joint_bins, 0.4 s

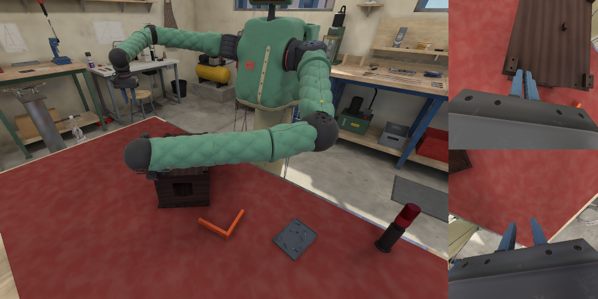R joints 108 71 -111 115 -87 83 -2, 676 -436 1042, 0 1 -100, 71 -71 -1, 30. L joints 76 29 -80 72 115 -91 -93, 861 72 960, -44 -44 -78, -70 71 -1, 6. Torso joints 709. Base. Camera 1141 603 1434, -63 -53 -56, -65 76 1

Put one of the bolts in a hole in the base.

128 128 128 128 128 128 128 70 127 128 128 127 127 128 127 0 128 128 128 128
